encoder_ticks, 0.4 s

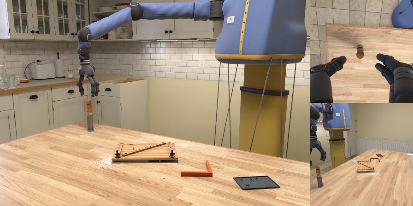R joints 94 42 -123 62 -67 18 -3, 887 -558 254, -6 1 -100, -41 91 3, 86, tips 0 -55 179, 15 53 180, -15 53 180. Torso joints 933. Base. Camera 1505 1152 523, -54 -82 -19, -83 55 0
3114,2530,647,2752,1288,2248,2014,86,0,-55,179,15,53,180,-15,53,180,933,0,0,2048

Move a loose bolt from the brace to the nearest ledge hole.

3114,2530,648,2752,1288,2248,2014,152,0,-90,178,15,91,178,-15,90,178,933,0,0,2048
